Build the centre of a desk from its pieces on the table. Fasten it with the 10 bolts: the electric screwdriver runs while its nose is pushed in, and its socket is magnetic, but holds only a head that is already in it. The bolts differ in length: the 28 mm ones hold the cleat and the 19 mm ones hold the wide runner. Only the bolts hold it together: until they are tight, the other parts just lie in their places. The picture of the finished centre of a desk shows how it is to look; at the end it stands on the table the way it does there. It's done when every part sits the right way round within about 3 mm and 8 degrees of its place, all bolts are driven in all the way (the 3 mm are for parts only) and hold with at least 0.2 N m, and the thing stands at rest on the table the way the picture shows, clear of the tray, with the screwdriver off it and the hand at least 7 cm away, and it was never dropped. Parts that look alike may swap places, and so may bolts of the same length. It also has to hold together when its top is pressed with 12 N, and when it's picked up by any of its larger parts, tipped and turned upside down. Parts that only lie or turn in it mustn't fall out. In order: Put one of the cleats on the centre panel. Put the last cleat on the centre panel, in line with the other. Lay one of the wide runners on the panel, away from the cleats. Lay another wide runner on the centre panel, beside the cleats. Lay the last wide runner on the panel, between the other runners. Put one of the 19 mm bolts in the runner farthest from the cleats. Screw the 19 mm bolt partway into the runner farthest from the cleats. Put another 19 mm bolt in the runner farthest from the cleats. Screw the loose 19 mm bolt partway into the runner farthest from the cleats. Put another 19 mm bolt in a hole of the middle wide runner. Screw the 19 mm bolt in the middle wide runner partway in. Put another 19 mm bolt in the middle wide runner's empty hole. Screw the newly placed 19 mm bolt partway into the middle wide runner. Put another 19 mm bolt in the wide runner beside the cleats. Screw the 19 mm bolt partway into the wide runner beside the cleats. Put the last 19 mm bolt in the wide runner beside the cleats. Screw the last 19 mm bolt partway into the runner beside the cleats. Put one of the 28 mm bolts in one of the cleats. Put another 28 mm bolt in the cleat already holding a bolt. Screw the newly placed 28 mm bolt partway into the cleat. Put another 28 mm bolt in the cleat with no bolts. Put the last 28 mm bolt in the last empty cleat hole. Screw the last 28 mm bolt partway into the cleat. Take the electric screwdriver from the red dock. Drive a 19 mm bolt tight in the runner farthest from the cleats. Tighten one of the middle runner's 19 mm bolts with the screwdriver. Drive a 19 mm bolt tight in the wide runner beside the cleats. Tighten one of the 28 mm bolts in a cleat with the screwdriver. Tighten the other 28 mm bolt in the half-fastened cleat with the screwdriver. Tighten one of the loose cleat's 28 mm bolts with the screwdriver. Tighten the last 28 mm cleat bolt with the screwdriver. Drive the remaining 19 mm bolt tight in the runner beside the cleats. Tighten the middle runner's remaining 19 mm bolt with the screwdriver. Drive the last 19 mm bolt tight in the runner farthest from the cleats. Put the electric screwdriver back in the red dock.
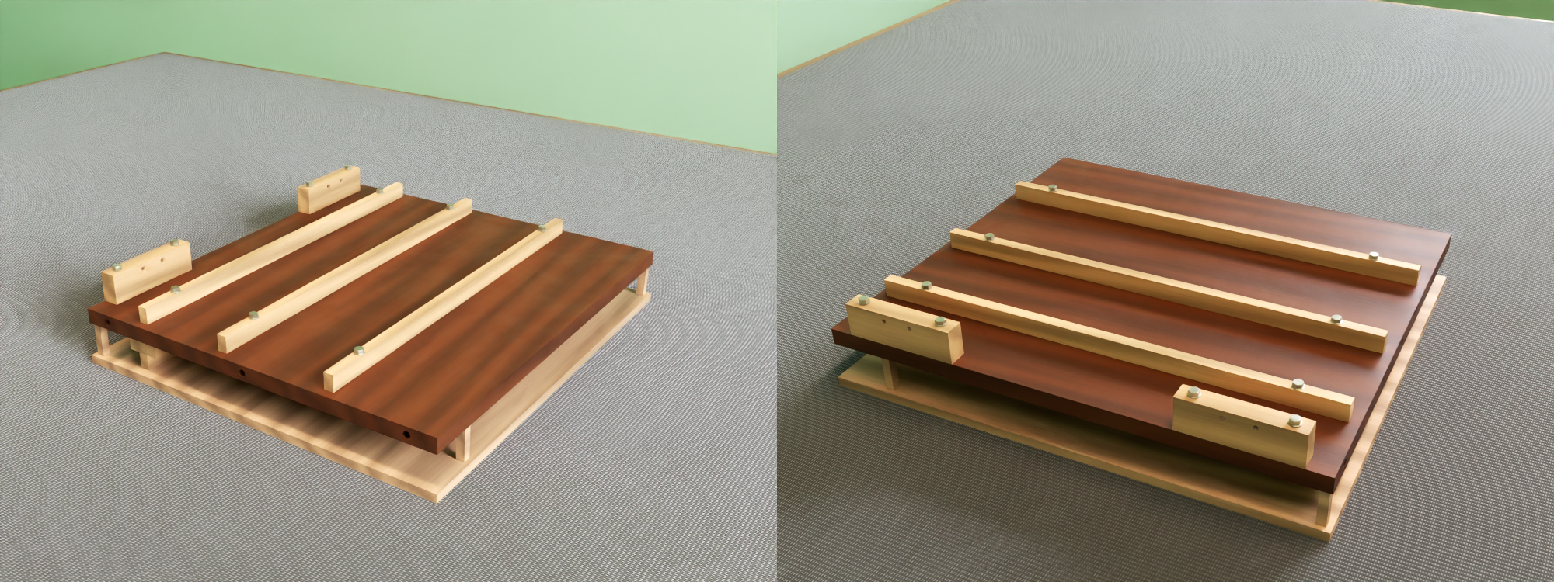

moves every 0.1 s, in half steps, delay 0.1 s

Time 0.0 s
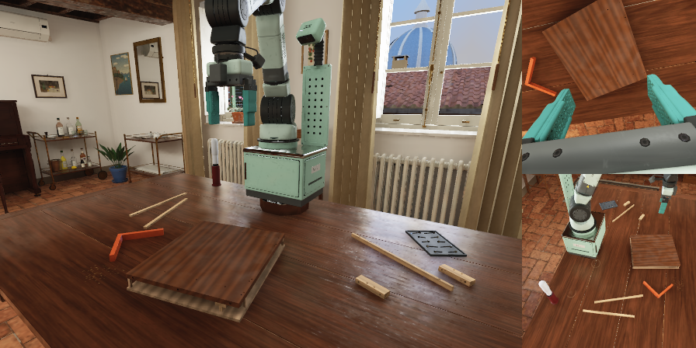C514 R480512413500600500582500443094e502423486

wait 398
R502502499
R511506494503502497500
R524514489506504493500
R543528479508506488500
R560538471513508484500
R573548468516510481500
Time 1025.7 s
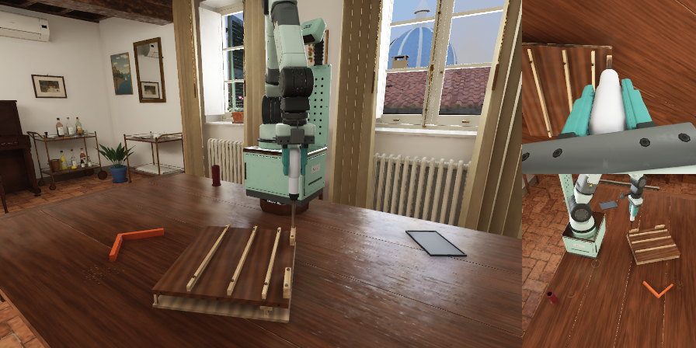C514 R519547436500600503600499506034e510423484

hold
R498506501
hold
hold
hold
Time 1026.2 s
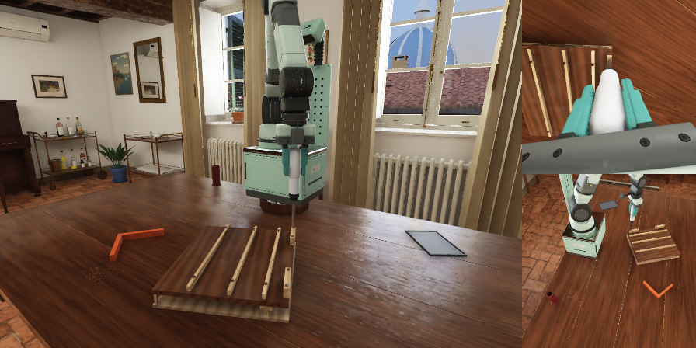C514 R519547436500600503600499507034e510423484

R496506501
hold
hold
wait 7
R498504501
R498498501
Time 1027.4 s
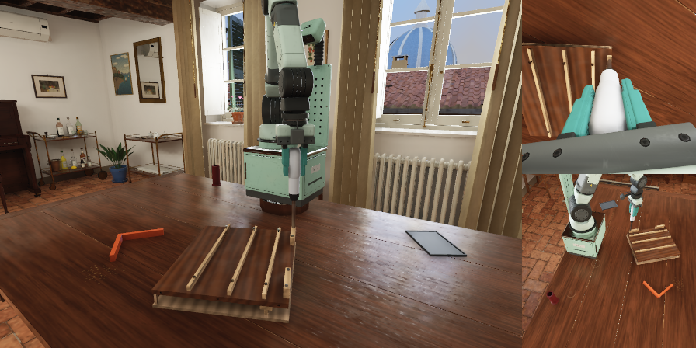C514 R519547436501600502600499506034e509423484

R498494501
R498492501
R498492501
R498488501
R499490498
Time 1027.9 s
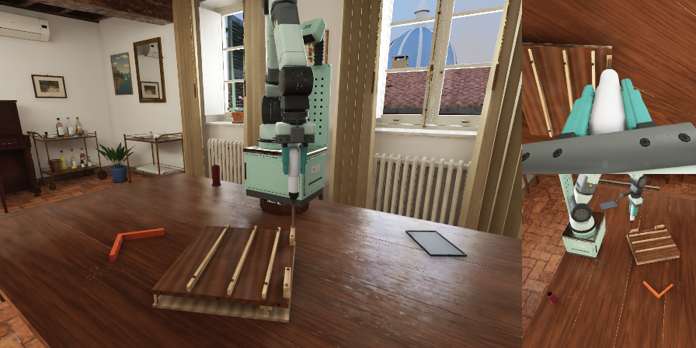C514 R519546436500600503600500506034e510423485

R499496498
hold
hold
R501496502
hold
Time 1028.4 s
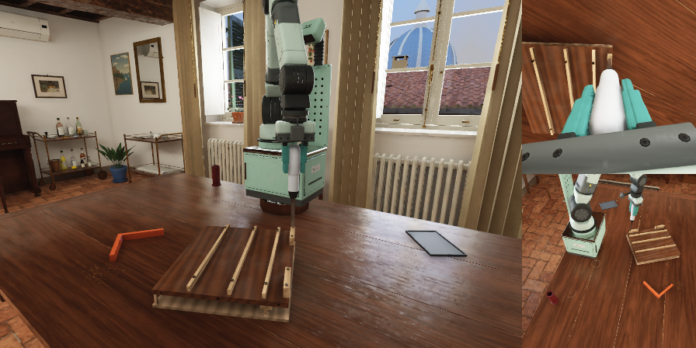C514 R518545436500600502600500506034e510423485

R500496500
hold
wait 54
R500496500
R500492500
R497488499
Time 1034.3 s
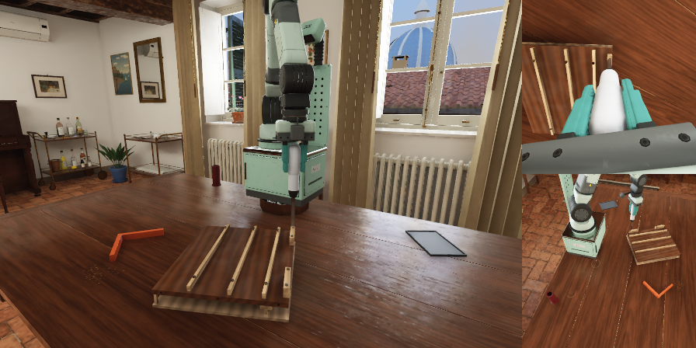C514 R518544436500600502600500506034e510422486

R489482498500504500500
R478480498500508500500
R464484496500512500500
R458494497500512500500
R462502495500512500500
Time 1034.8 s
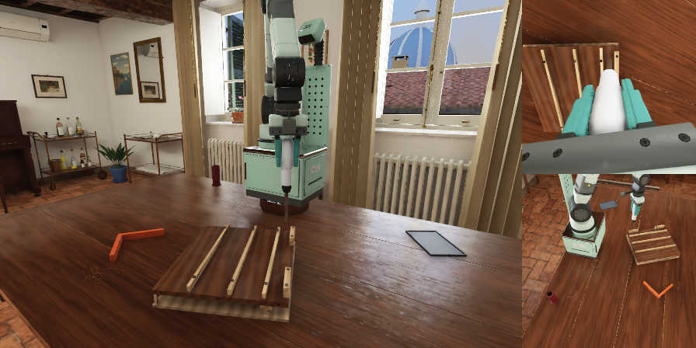C514 R512541436500600502600500499034e509421489

R473506497500510500500
R487506499
R496506500
hold
hold
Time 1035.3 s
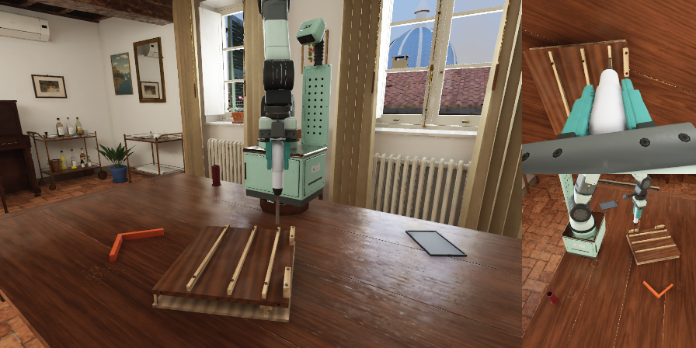C514 R508543435500600502600500494034e506422487

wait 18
R500500500
R500504500
R500506500
R500506500
R500506500
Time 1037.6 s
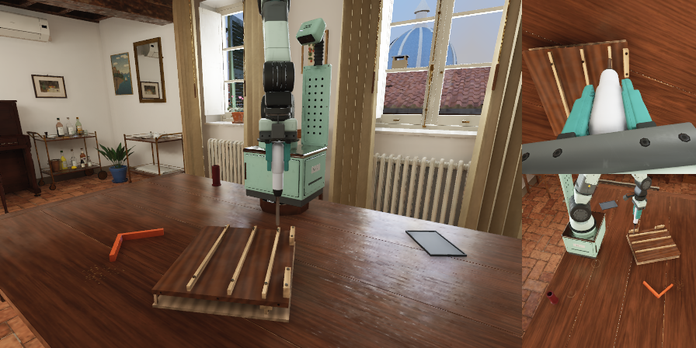C514 R508544435500600503600500494034e506422486

R500506500
R500506500
R500508500
R500508500
R500506500
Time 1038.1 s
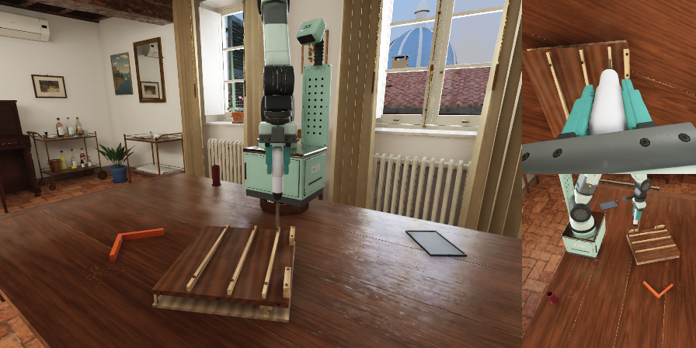C514 R508546435500600503600500494034e506423485

R500506500
hold
hold
R500506500
hold
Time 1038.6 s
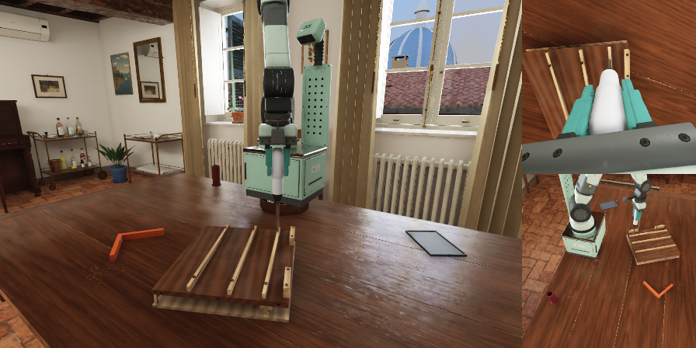C514 R508547435500600503600500494034e506423484

hold
hold
hold
R500506500
hold
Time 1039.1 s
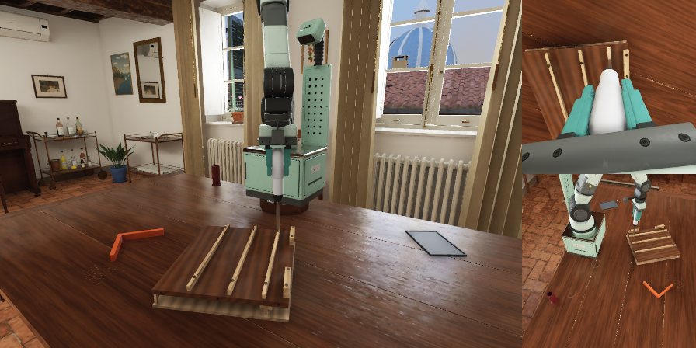C514 R508547435501600502600499494034e506424484

hold
R498504501
R498506501
hold
hold
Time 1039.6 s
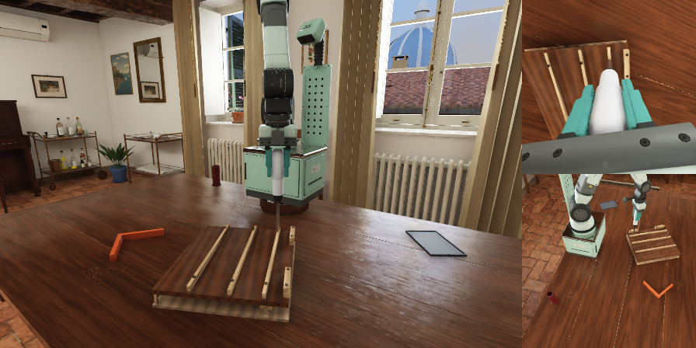C514 R508547435501600502600499494034e506424483

R501506502
hold
hold
hold
R498506501
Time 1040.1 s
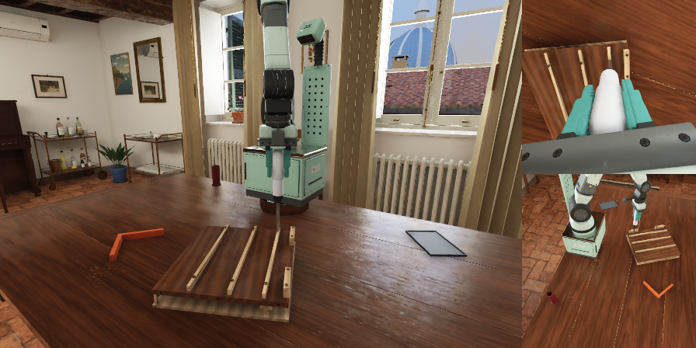C514 R508548435500600502600500494034e506424483

hold
hold
R501506502
hold
hold
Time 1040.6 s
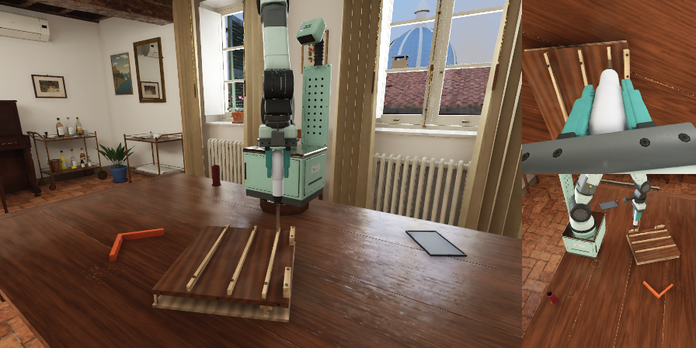C514 R508548435500600502600500494034e506424483

R498506501
hold
hold
R501506502
hold
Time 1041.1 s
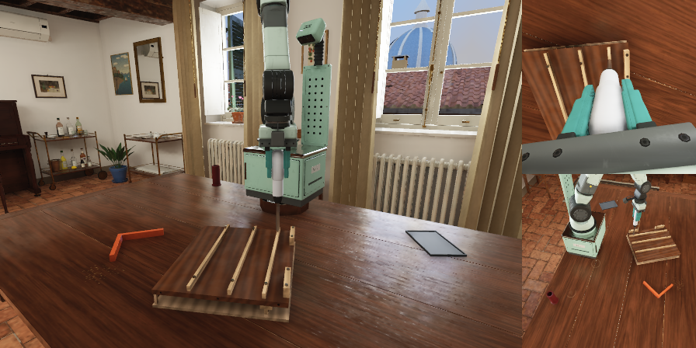C514 R508548435501600502600499494034e506424483

hold
R498506501
hold
hold
R501506502
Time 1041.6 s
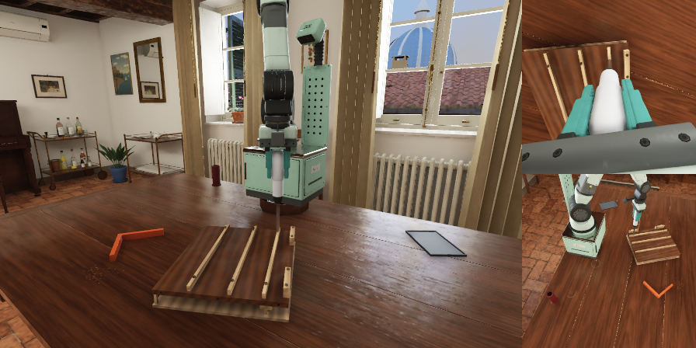C514 R508548435501600502600499494034e506424483

hold
hold
R498506501
hold
hold
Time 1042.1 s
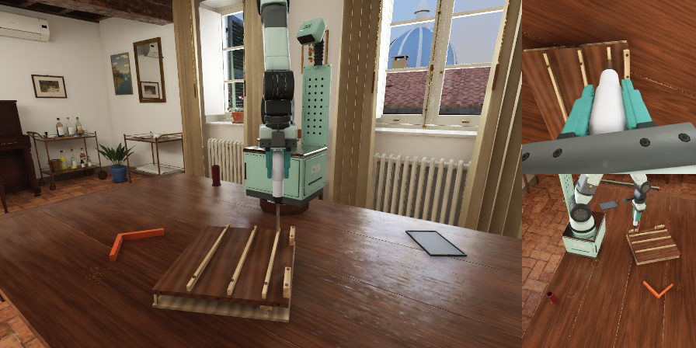C514 R508548435501600502600500494034e506424483

R501506502
hold
hold
R498506501
hold
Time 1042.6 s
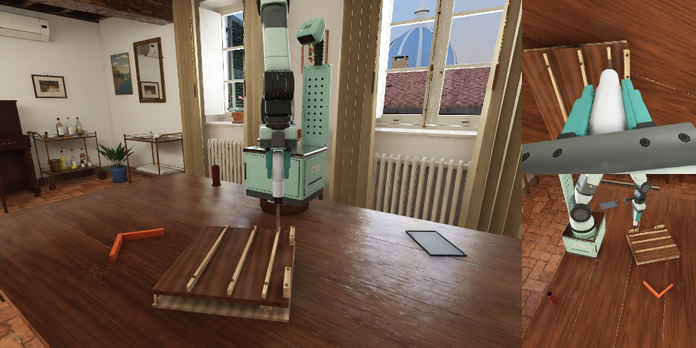C514 R508549435500600502600500494034e506424482

hold
R501506502
hold
hold
R498506501
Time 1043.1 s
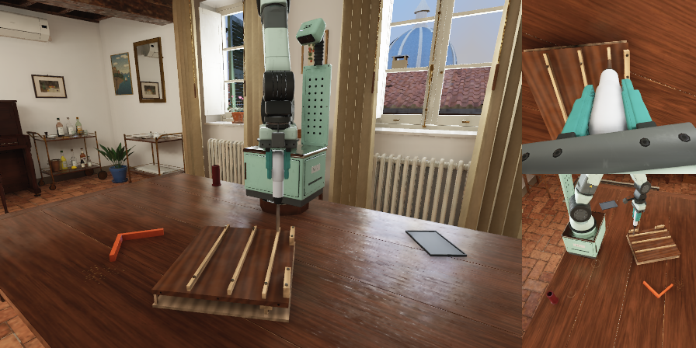C514 R508549435500600502600500494034e506424482

hold
hold
R501506502
hold
hold
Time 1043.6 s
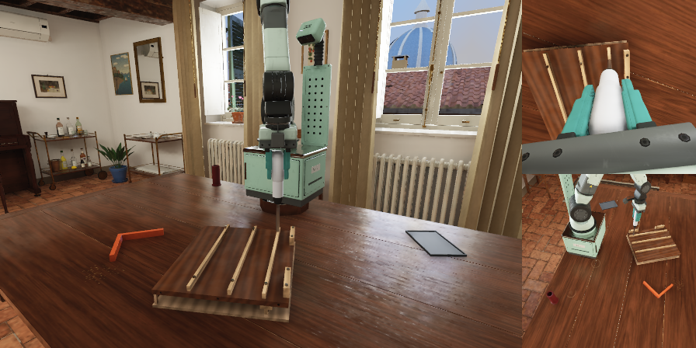C514 R508549435501600502600500494034e506424482

R498506501
hold
hold
R501506502
hold
